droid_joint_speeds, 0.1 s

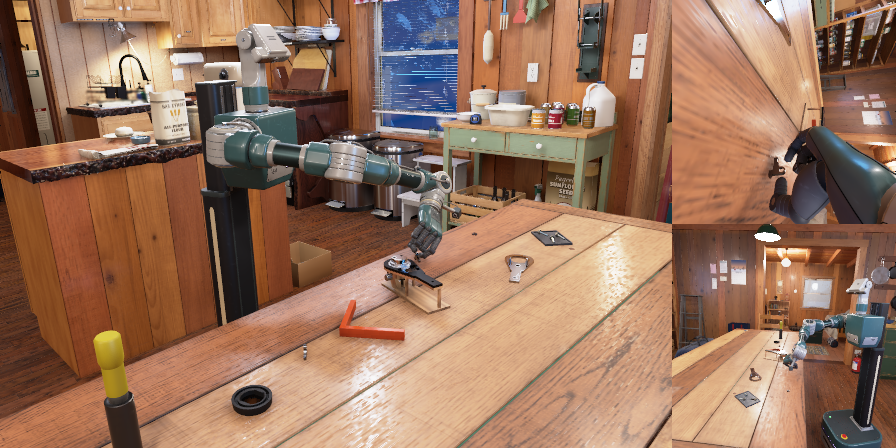R joints 84 -7 -111 58 70 -116 94, 538 6 17, -45 -46 -77, 72 -70 0, 13, tips 17 28 106, 17 67 108, 6 43 74, -10 40 66, -21 39 60. Torso joints 583. Base. Camera 1038 -1304 558, -47 83 -30, 88 48 -4

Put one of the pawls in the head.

[0.00, 0.00, 0.00, 0.00, 0.00, 0.00, 0.00, 0.88, 0.000, 0.025, -0.002, 0.000, -0.031, 0.000, 0.000, 0.000, 0.000, 0.000, 0.000, 0.000, 0.000, 0.000, 0.000, 0.000, 0.000, 0.000, 0.00]
